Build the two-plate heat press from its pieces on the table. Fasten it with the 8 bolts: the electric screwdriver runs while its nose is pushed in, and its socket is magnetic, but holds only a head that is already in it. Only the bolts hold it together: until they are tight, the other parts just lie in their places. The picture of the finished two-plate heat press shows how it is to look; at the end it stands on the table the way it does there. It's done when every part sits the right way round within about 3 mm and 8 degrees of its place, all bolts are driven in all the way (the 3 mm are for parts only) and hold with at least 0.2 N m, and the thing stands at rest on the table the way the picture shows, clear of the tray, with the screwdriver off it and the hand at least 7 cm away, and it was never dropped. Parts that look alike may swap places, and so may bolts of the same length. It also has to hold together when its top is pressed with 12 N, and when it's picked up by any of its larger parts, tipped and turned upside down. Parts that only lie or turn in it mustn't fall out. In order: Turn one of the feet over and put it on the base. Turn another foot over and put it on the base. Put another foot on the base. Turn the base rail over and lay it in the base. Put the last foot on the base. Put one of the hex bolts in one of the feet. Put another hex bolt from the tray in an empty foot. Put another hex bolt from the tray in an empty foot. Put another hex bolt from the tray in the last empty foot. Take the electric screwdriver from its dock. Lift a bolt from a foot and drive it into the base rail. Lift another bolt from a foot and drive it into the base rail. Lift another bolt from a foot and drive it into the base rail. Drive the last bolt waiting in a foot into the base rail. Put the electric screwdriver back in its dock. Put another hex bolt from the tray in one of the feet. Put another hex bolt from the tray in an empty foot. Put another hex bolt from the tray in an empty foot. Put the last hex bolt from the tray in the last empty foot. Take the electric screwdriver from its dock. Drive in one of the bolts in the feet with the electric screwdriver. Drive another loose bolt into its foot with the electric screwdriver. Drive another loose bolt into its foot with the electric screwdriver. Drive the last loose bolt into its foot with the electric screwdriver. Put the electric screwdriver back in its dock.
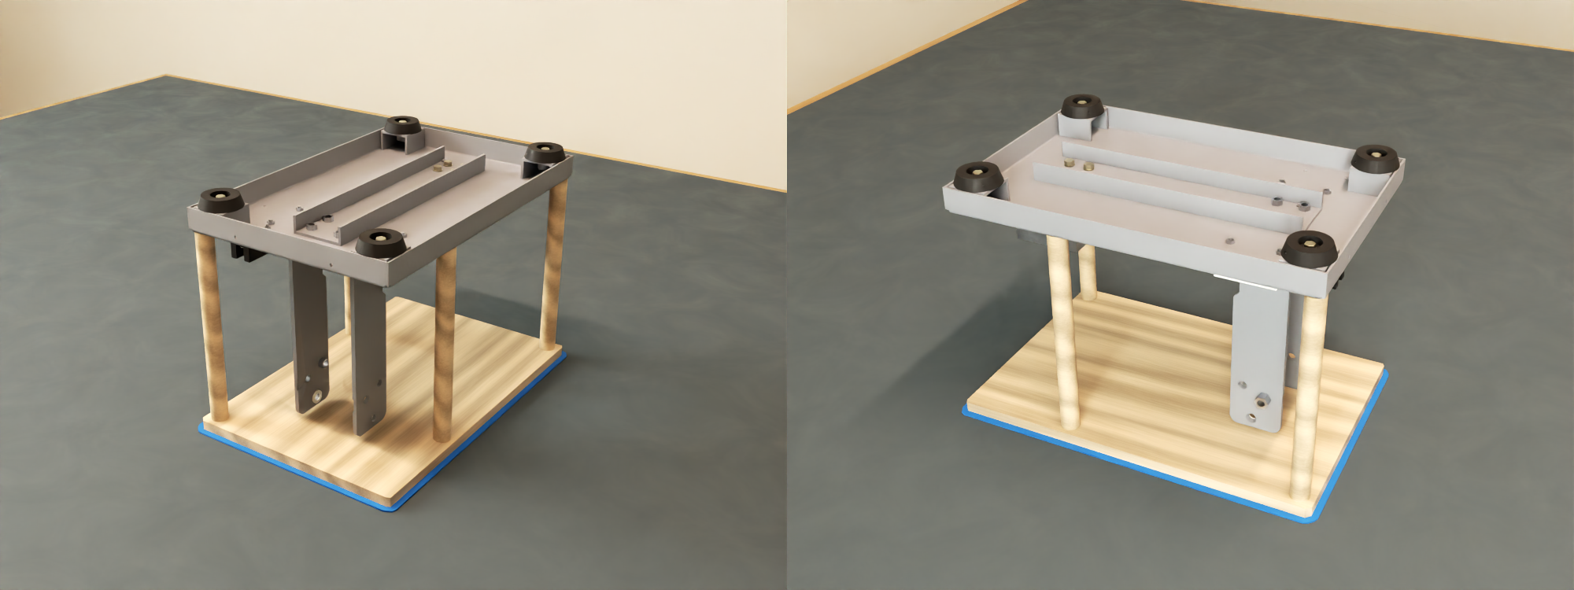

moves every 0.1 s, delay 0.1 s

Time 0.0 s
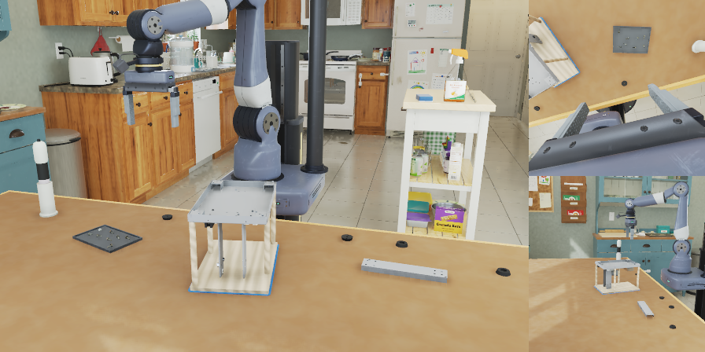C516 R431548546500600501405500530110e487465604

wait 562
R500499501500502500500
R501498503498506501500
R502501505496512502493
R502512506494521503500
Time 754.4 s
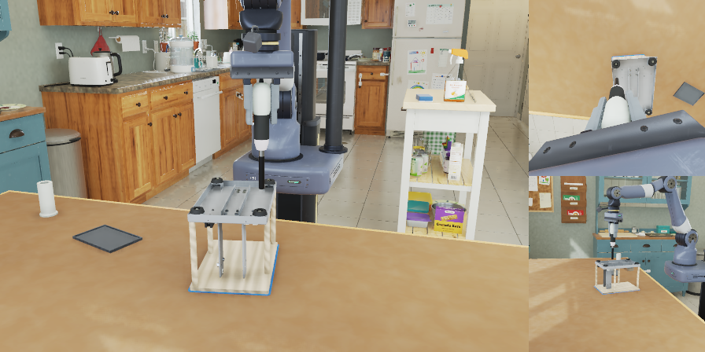C516 R498534479500600499400500499034e504458562

R500497526501534500500
R500498525500534500500
R500499524500534500500
R501499524500534500500
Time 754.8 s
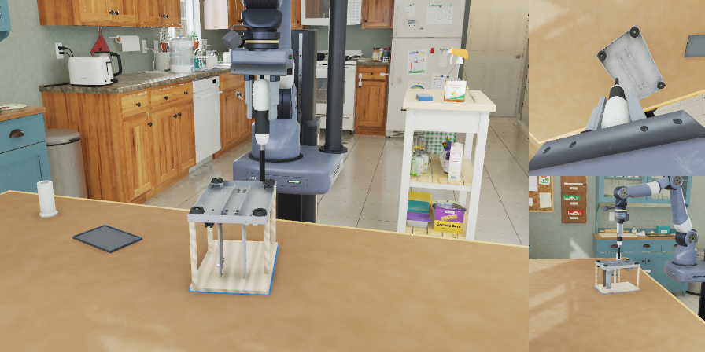C516 R498534490499600499413500549034e505454572

R501498524500533500500
R501498525500533500500
R501499526500534500500
R501499526500534500500
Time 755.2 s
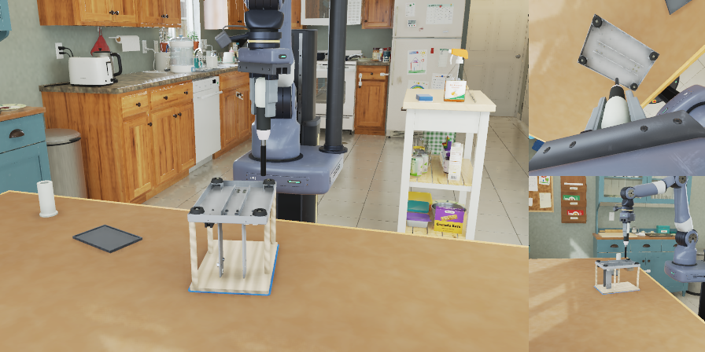C516 R499534501499600500453500588034e505451581

R501499526500534500500
R501499527500533500500
R501499528500531499500
R501500523500524499500
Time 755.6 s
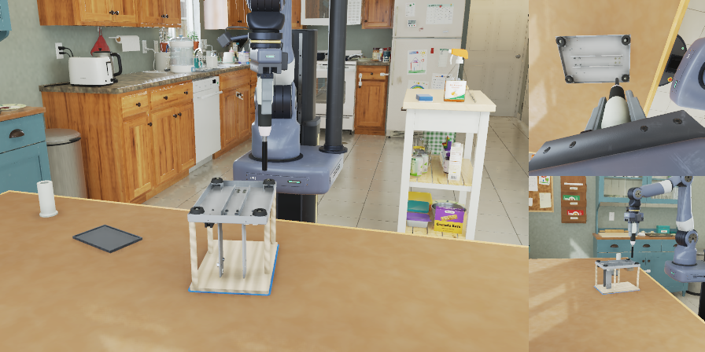C516 R499534511499600500494500600034e506449592

R500500517500518500500
R500500510501510500500
R500499506501503500500
R500499503
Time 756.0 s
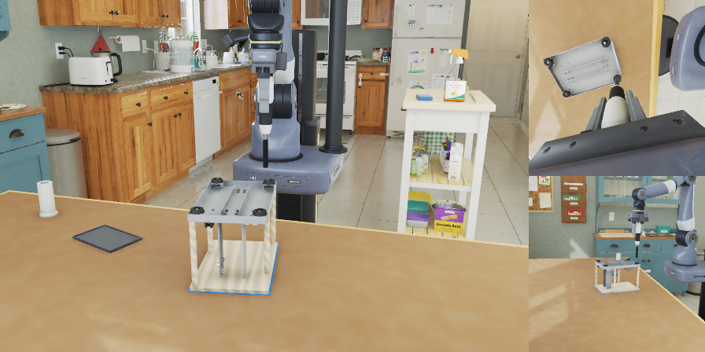C516 R500535517499600501511499599034e506448596

hold
hold
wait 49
R500500501499500500500
R504504502495500504500
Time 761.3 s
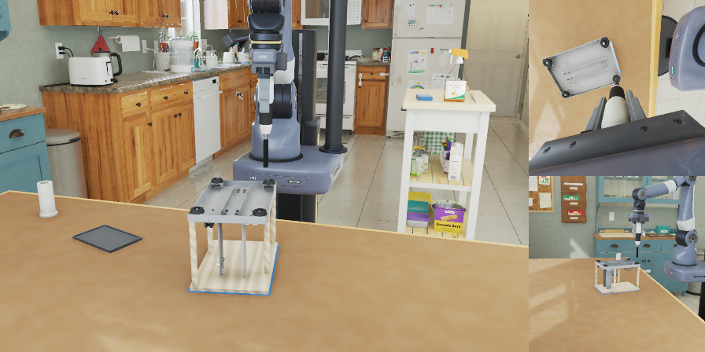C516 R500535517499600500511500599034e507448596

R508509503492500508500
R510512503492500508500
R508512503494500505500
R504508502
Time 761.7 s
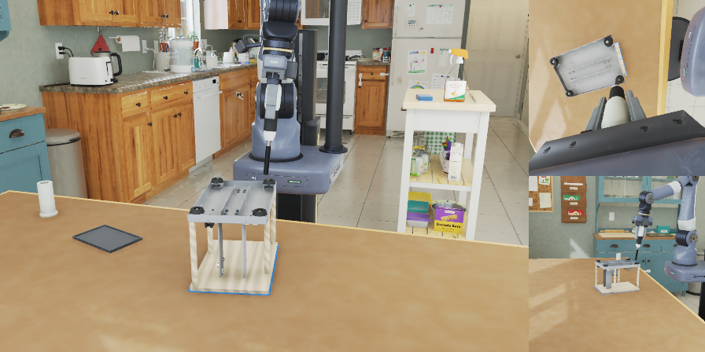C516 R503540518488599490510512599034e507448601

R501504501
R500502500
R500501501
hold
